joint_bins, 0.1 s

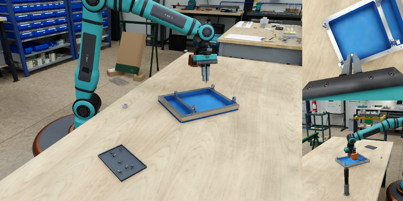R joints -15 6 105 -19 65 -100, 714 106 98, 16 -27 -95, -84 -54 1, 6. Base. Camera 812 -1023 518, -29 85 -44, 94 33 0

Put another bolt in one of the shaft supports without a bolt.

123 130 128 120 124 131 0 128 128 128
